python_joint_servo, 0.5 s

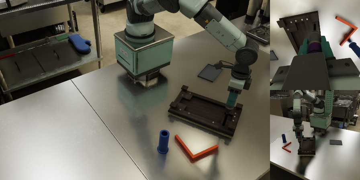R joints 17 55 39 81 -39 57 4, 570 30 191, 1 0 -100, 46 -89 1, 33. Camera 972 -709 882, -63 42 -65, 56 83 0
arm.servo_j([0.293, 0.964, 0.683, 1.417, -0.673, 0.992, 0.074])
arm.gripper.move(0.033)

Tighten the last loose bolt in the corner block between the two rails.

arm.servo_j([0.293, 0.968, 0.681, 1.423, -0.676, 0.983, 0.075])
arm.gripper.move(0.023)
